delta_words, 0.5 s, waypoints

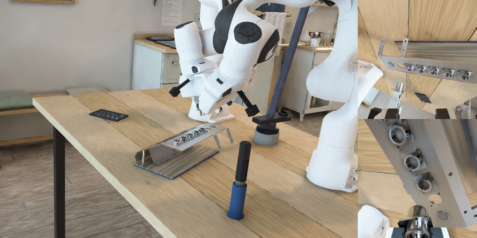R 112 394 1382, 29 93 -21, -45 32 83, 24. L 163 333 1186, -5 83 56, -72 35 -60, 34. Camera 595, 3 31 95, 100 -8 0

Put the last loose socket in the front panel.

R right 30 down 41 away 20 tipaway 10 ccw 12 tipleft 18 close 23 L right 71 up 9 near 97 tipnear 9 tipright 1
